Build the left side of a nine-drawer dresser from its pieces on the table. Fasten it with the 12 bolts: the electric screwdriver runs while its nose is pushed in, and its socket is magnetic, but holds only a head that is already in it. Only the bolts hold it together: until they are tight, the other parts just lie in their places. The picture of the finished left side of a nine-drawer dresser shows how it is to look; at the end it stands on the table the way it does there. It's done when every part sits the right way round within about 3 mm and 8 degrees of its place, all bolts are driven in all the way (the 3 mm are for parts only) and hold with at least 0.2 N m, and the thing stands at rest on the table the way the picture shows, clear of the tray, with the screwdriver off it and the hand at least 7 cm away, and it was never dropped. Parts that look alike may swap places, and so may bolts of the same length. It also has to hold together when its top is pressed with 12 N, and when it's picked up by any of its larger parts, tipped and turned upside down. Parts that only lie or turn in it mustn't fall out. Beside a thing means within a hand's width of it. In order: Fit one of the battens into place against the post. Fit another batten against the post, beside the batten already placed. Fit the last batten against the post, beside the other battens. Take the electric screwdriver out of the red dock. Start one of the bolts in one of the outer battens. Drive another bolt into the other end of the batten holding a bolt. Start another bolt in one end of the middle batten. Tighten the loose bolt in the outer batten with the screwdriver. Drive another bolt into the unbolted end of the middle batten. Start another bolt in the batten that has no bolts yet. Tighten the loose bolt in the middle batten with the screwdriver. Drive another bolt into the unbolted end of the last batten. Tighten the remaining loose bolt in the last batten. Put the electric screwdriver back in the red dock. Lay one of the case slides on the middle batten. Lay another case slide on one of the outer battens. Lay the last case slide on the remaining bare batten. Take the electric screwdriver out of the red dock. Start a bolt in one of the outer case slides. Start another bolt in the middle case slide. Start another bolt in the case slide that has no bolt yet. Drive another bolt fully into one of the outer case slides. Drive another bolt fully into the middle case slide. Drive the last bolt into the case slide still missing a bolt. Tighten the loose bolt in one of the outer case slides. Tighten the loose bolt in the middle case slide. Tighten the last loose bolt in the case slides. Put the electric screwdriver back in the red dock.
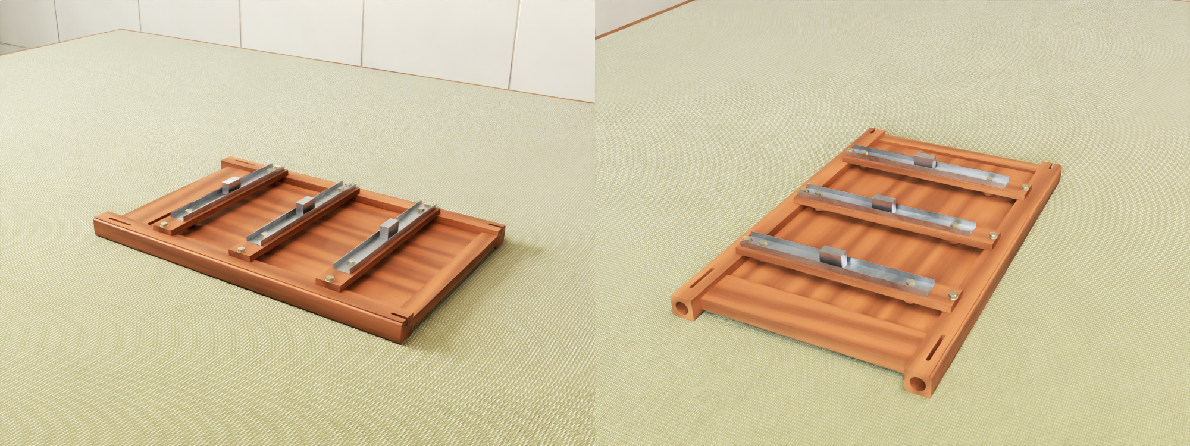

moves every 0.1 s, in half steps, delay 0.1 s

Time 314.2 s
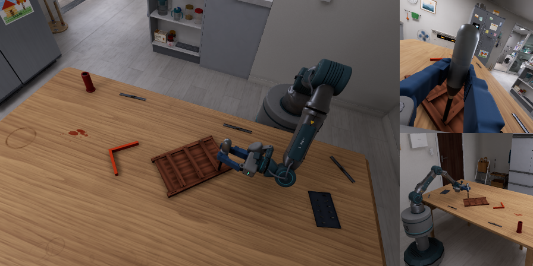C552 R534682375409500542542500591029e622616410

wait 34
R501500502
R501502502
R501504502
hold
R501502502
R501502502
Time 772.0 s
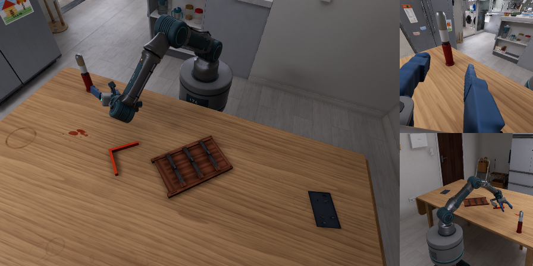C552 R405692460454529584588526540070e481620471

R426484574542472495500
R429484572539474495500
R434486566532478496500
R441488559524484497500
R451492549514490497500
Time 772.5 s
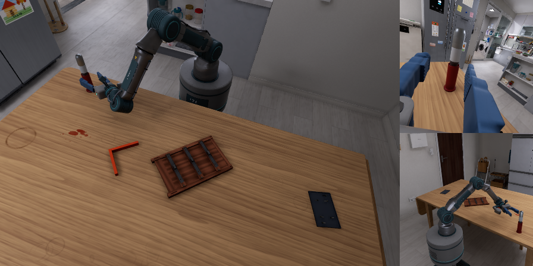C552 R386688479436503577577504564070e473619479

R462494539507496498500
R474496528
R487498518
hold
hold
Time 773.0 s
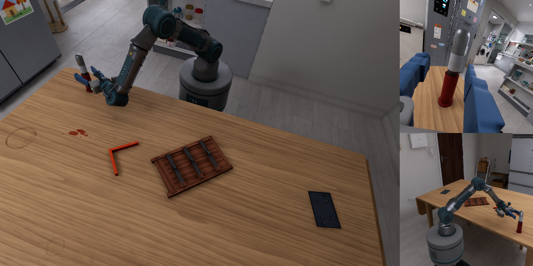C552 R377688487434501575575500566070e468618484

R502498501
hold
hold
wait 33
R500496503
R496496507
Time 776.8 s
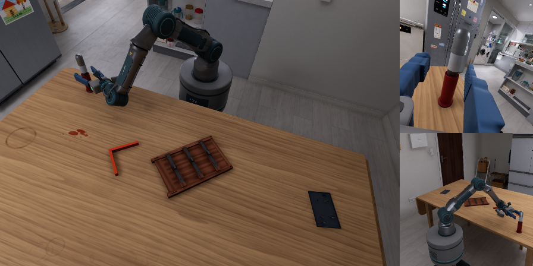C552 R377688487434501575575500566070e468618484

R488498514
R477498523500500503500
R471498527
R469496526
R472496523500498500500
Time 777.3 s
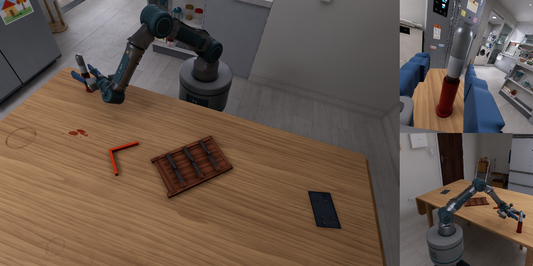C552 R371688492434500575575501566070e465619486

R476498519
R481498513
R488498508
R495496503
R499496502
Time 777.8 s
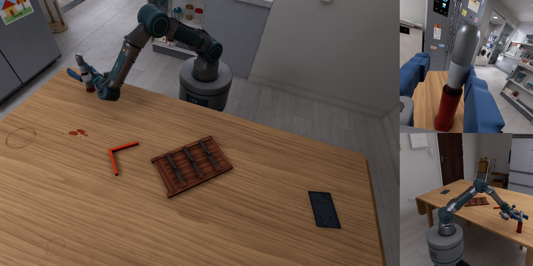C552 R366688495433500575575501567070e461620489

hold
R502498501
R502498501500500500460
R502498501500500500460
R502498501500500500460
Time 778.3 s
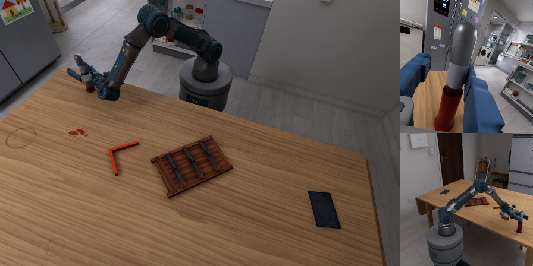C552 R365688495433500574574500567054e461620489

R503498500500500500462
hold
hold
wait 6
R501498501499500501500
R501496501
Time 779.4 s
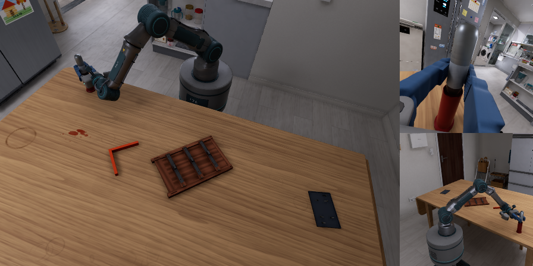C552 R365688495433500575575500567030e461620489

R503490500
R501480498
R500462497
R501442499
R502426504
R500418506
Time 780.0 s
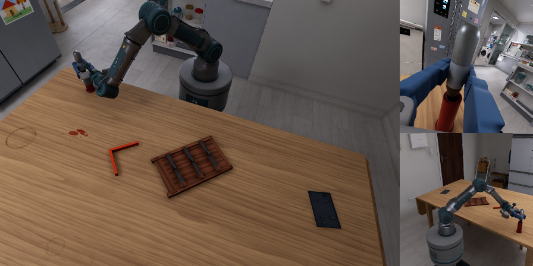C552 R365682495433500574574501567029e463617490

R500412506
R503414503
R504422501
R504438501
R504454501
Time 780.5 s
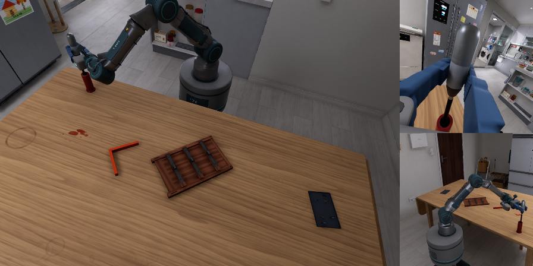C552 R365661496433500574574501567029e470607496

R503472503
R502486501
R502494501502500501500
hold
hold
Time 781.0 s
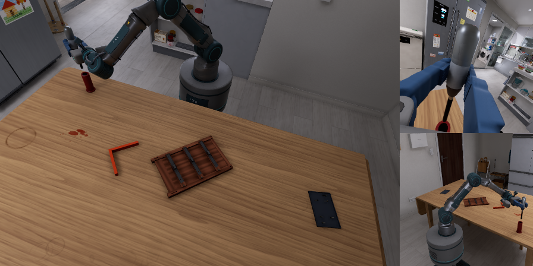C552 R365654496433500575575501567029e472604498

hold
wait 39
R503492503
R502484501
R502476501
R502472501
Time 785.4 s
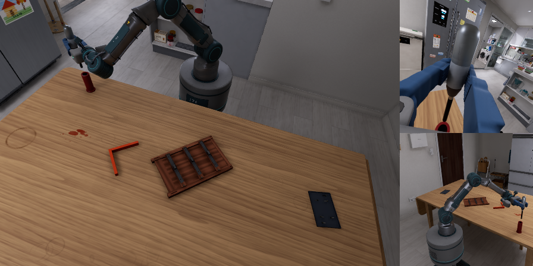C552 R365653496433499575575500567029e472604498

R504470501
R504472501
R504480501
hold
R502494501
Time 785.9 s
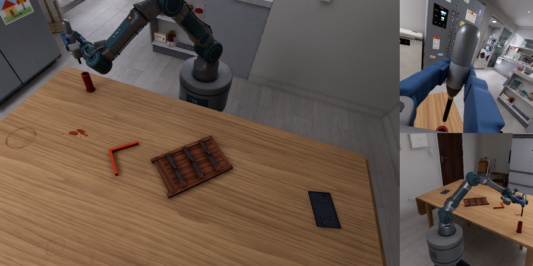C552 R365647496433500574574500567029e474602499

hold
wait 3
B500501500
B501505500
R504496501 B501512500
B502520500
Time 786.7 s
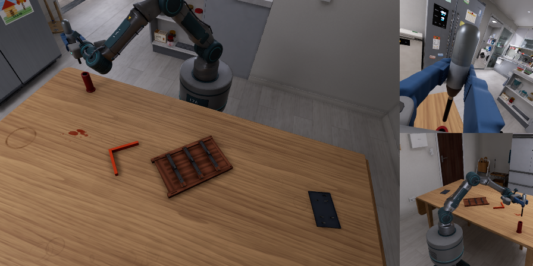C552 R365647495433500575575500567029e475602499

B503528501
B503536501
B504542500
B505548500
B505554501
